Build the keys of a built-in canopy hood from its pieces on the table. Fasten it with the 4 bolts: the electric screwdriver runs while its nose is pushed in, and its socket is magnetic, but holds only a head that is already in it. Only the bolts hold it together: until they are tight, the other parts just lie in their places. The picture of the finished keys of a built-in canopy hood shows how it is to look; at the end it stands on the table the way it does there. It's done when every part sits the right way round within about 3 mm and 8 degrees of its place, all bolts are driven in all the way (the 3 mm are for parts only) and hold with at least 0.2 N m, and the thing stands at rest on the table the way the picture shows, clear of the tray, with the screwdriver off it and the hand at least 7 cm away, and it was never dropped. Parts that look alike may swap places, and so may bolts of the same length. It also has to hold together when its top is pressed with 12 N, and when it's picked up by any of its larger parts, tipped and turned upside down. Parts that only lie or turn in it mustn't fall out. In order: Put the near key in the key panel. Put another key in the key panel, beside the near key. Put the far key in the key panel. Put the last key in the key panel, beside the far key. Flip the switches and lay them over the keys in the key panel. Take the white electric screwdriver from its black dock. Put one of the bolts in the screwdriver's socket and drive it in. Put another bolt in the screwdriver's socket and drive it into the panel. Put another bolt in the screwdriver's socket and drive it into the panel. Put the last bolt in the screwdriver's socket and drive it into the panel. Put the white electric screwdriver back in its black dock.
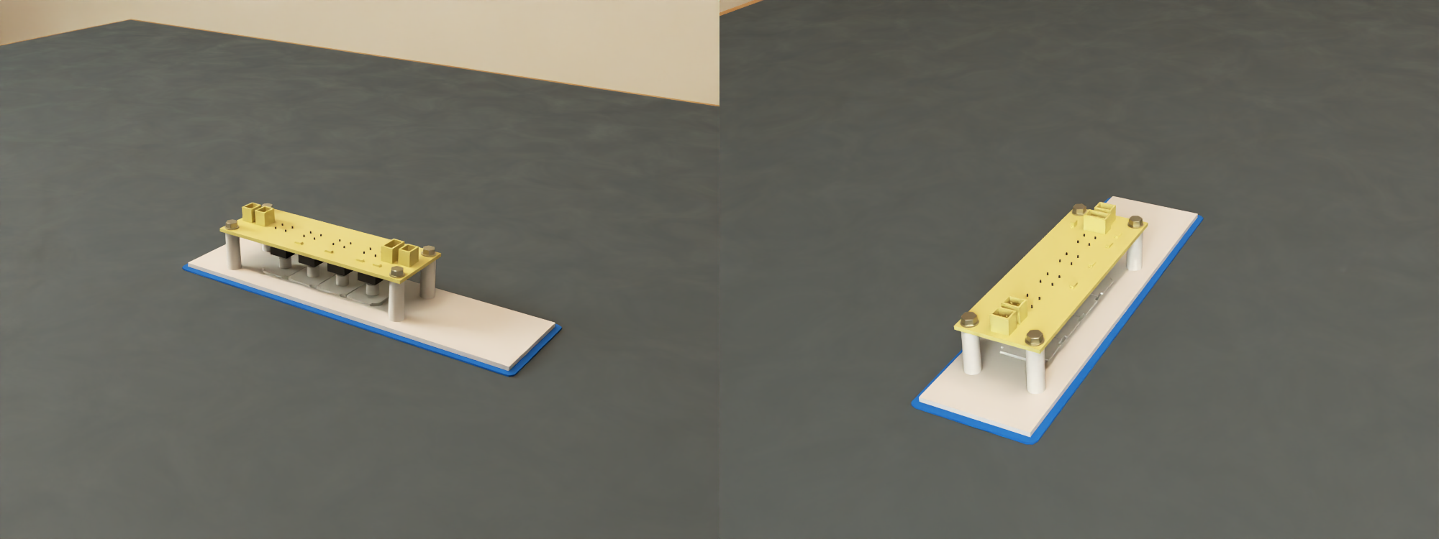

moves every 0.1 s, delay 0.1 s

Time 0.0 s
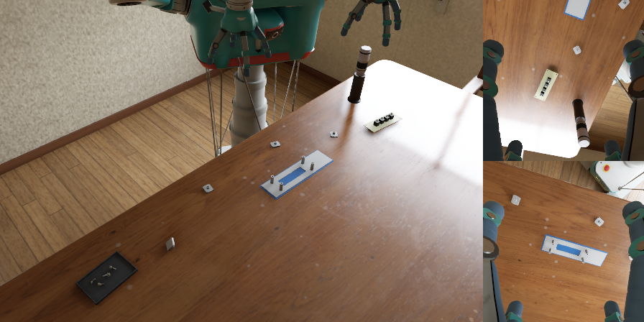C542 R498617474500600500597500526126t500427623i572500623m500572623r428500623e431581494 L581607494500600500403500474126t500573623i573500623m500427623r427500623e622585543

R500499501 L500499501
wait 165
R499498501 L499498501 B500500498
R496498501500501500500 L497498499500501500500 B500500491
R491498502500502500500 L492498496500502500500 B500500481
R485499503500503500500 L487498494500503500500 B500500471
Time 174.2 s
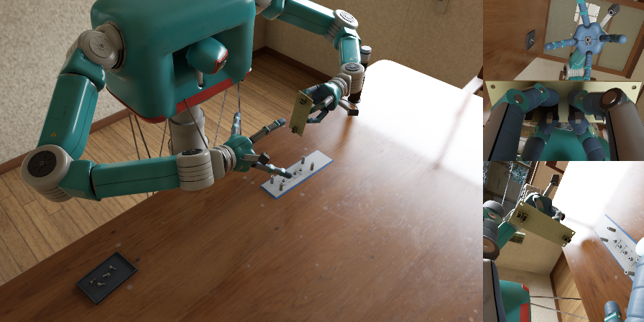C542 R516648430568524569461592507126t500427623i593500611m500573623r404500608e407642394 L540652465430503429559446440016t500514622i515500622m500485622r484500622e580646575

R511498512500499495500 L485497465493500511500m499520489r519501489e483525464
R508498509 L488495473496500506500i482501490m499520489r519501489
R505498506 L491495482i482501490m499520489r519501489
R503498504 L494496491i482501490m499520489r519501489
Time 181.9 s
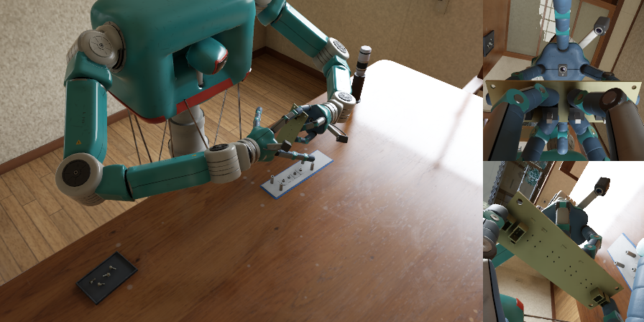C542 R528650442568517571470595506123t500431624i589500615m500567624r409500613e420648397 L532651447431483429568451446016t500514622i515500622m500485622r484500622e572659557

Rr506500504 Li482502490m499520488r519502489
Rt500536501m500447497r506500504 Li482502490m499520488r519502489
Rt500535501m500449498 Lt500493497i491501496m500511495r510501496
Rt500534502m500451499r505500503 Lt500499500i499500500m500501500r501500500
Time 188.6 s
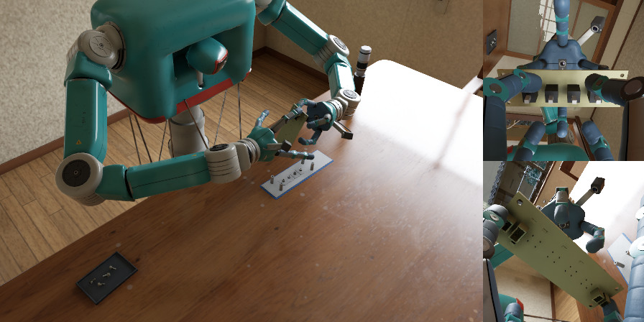C542 R528650442568517571470595506123t500431623i585500618m500568624r425500622e420648397 L537652452431483429568451446058t500536623i536500623m500464623r464500623e573658562

R493502497494500503500 L507487526507500498500t500509500i510500500m500490500r490500500
R493506500490499507500 L506483534512500497500t500513500i514500500m500486500r486500500
R494511505485499512500 L507479541517500496500t500522500i522500500m500478500r478500500
R498515510481499515500 L509477544521500495500t500522500i523500500m500477500r477500500
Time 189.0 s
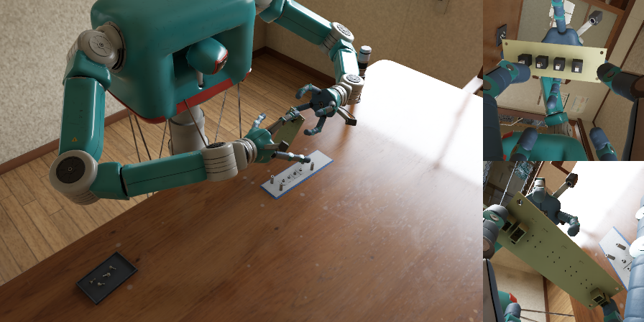C542 R526652441567526570465594498123t500431623i585500618m500568624r425500622e418643395 L540648463431493428567455440087t500550623i550500623m500450623r450500623e579649573

R503518515478498518500 L511478547523500494500
R507519519476498519500 L513481549524499493500
R510519521475498520500 L516485550525497493500
R511519521475497521500 L517487549525496493500
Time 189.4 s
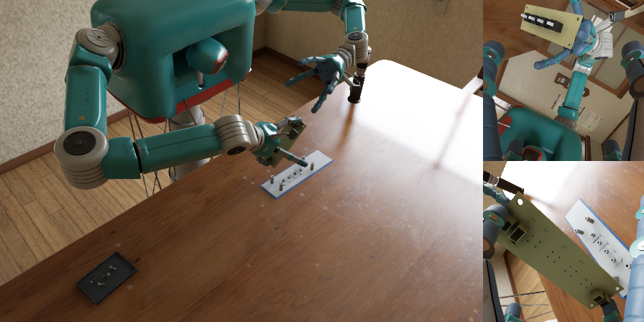C542 R526661446554562557445577469123t500431623i585500618m500568624r425500622e429624392 L545640482432522430565472429126t500572623i573500623m500428623r428500623e583620592

R511519520475497521500 L519488547524495493500
R511520519475497520500 L521490546524494492500
R511522519476497520500 L522493546524494492500
R510523518479497519500 L523494546523493492500
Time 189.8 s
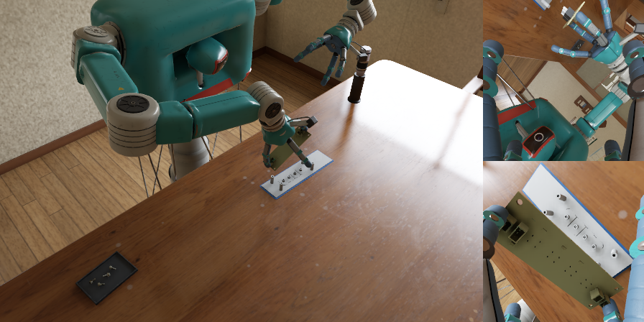C542 R530671454529591530428541444123t500431623i585500618m500568624r425500622e454611401 L553637503442553438569492428126t500573623i573500623m500427623r427500623e575597607

R508523515484497515500 L524495545522492491500
R505520512488498511500 L525496543522491490500
R502516508493499506500 L527497542522490490500
R501511505496500503500 L530498541521489489500
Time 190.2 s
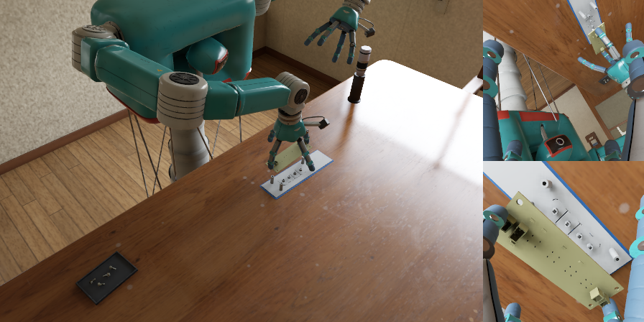C542 R533682460506600506425508434123t500431623i585500618m500568624r425500622e473610417 L563636523457578454577506437126t500573623i573500623m500427623r427500623e565588616

R500506502 L530499540520489488500
R500502500 L531500538520488488500
R500500500 L533502537519488487500
L536502534517488487500
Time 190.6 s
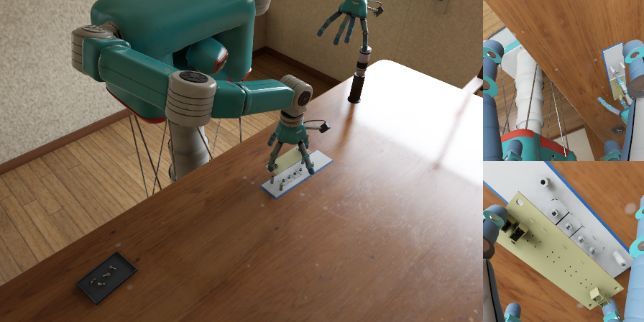C542 R534686461503600502425504434123t500431623i585500618m500568624r425500622e475611420 L577636541477594475588510454126t500573623i573500623m500427623r427500623e559584620

L538502531515489488500
L539503526512491490500
L537504520509494493500
L530505514505497495500
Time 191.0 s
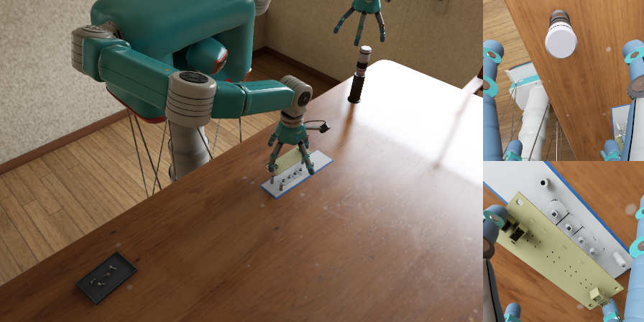C542 R534686461503600502425504434123t500431623i585500618m500568624r425500622e475611420 L593638555496600495596503471126t500572623i573500623m500427623r427500623e559584620

Rm500459501 L521505509
L512504505501500499500
L505503502
hold
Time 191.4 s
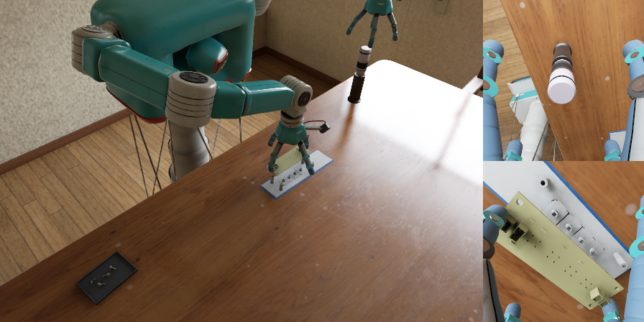C542 R534686461503600503425504434123t500432623i585500618m500568624r425500622e475611420 L604641560500600500597500474126t500572623i573500623m500427623r427500623e562586619

L499499500
hold
Rt500529503m500460502
hold
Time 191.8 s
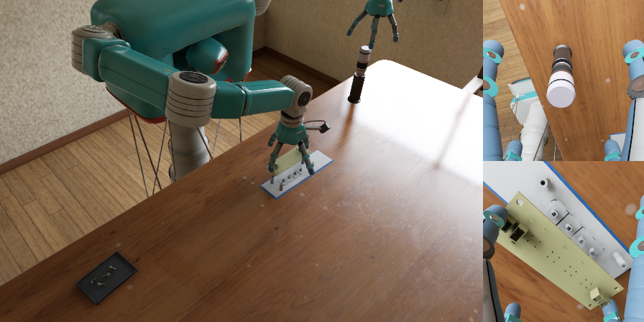C542 R534686461503600503425504434123t500432623i585500618m500568624r425500622e475611420 L604642560500600500596500474126t500572623i573500623m500427623r427500623e562586619

hold
hold
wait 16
R500498500
R501500498
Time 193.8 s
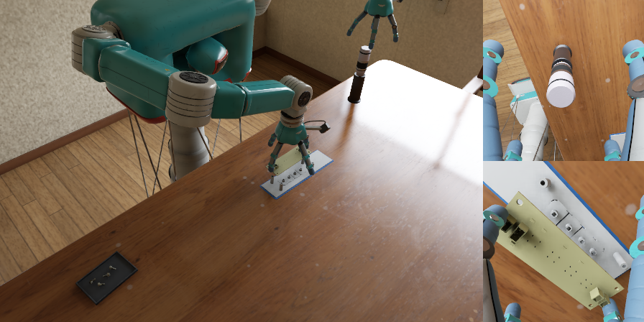C542 R534686461503600503425504434123t500432623i585500618m500568624r425500622e475611420 L604642560500600500596500474126t500572623i573500623m500427623r427500623e562586619

R503501495501500500500
R505503493
R506504492
R505504494
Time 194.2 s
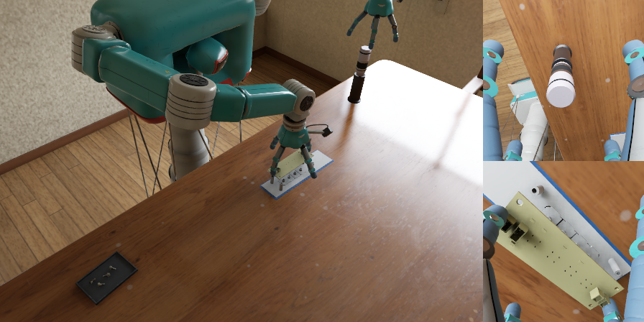C542 R536688458503600504425505434123t500432623i585500618m500568624r425500622e475613420 L604642560500600500596500474126t500572623i573500623m500427623r427500623e562586619

R503503496
R501503499
R500502500
hold
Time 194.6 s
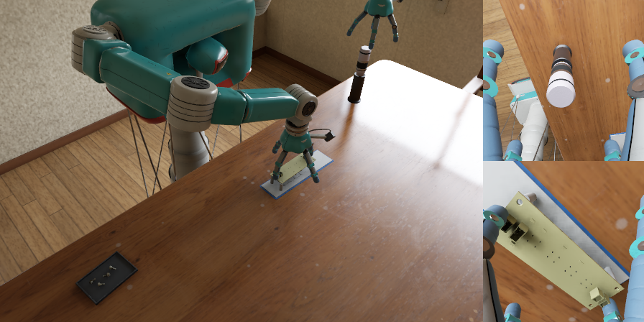C542 R537690457503600504425505434123t500432623i585500618m500568624r425500622e475614421 L604642560500600500596500474126t500572623i573500623m500427623r427500623e562586619

R499499501
R498500501
hold
R497499500
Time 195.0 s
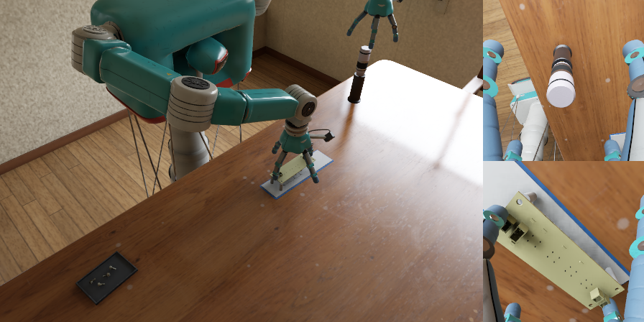C542 R537690457503600503425505434123t500432623i585500618m500568624r425500622e475615421 L604642560500600500596500474126t500572623i573500623m500427623r427500623e562586619

R498499499
R501499498
R504499498
hold
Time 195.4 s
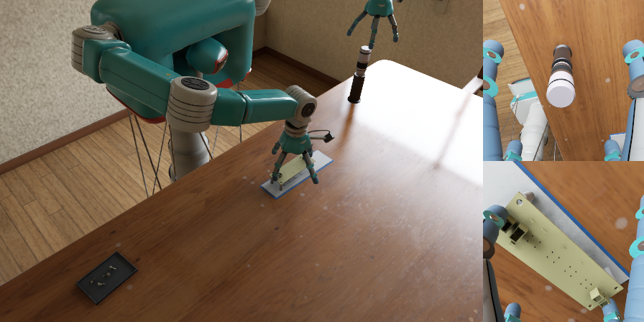C542 R537690457503600503425505434123t500432623i585500618m500568624r425500622e475615420 L604642560500600500596500474126t500572623i573500623m500427623r427500623e562586619

hold
R498499499
hold
R500499500
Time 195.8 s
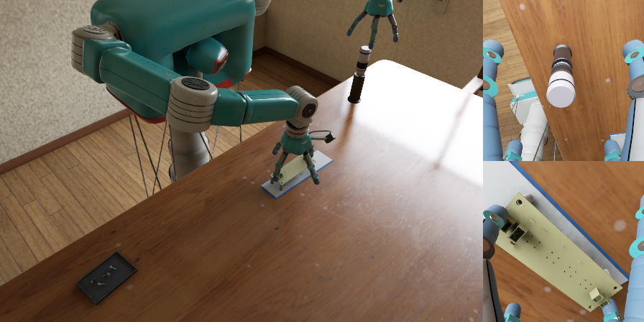C542 R537690456503600503425505434123t500432623i585500618m500568624r425500622e475615420 L604642560500600500596500474126t500572623i573500623m500427623r427500623e562586619

R502498502
hold
R499498501
R495498501
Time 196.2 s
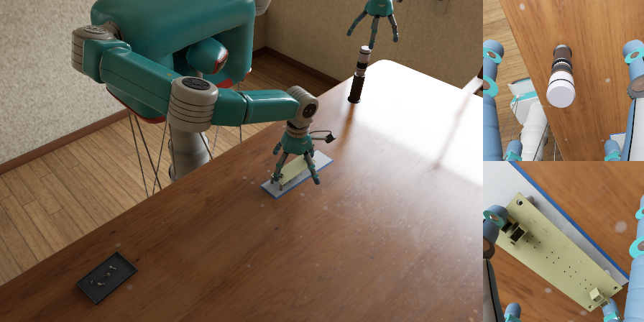C542 R537691457503600503425505434123t500432623i585500618m500568624r425500622e476615421 L604642560500600500596500474126t500572623i573500623m500427623r427500623e562586619

R494498502
R498498503
R501499503
hold
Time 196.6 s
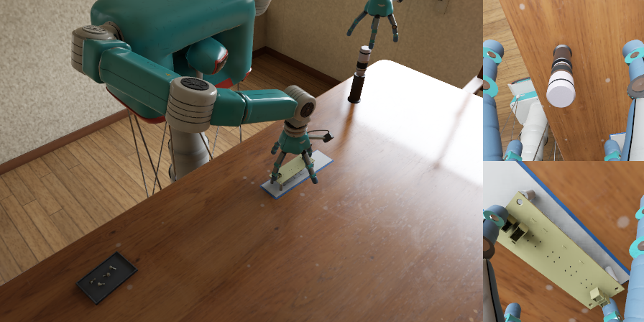C542 R536691457503600503425505434123t500432623i585500618m500568624r425500622e475615420 L604642560500600500596500474126t500572623i573500623m500427623r427500623e562586619

hold
R498499499
R498499497
R500499498
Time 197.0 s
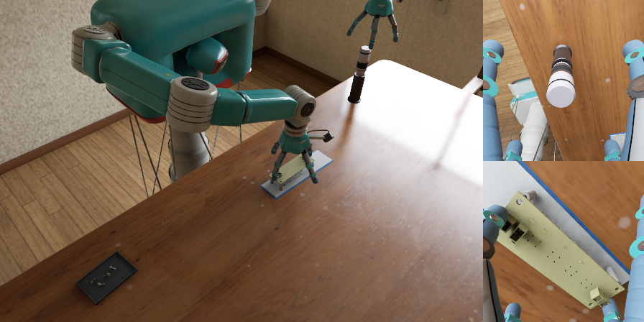C542 R536691457503600503425505434123t500431623i585500618m500568624r425500622e475615420 L604642560500600500596500474126t500572623i573500623m500427623r427500623e562586619

R501499499
hold
hold
hold
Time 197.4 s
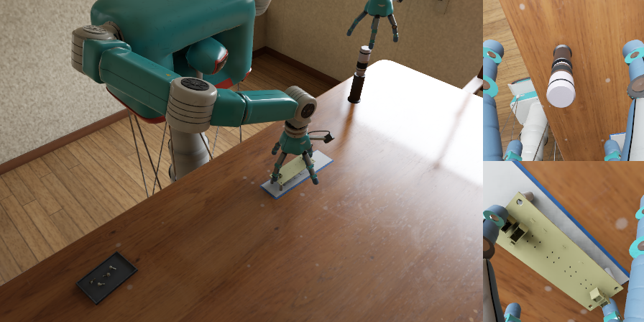C542 R537691457503600504425505434123t500432623i585500618m500568624r425500622e475615420 L604642560500600500596500474126t500572623i573500623m500427623r427500623e562586619

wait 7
R501498501
R502498501
R502498500
R501498499
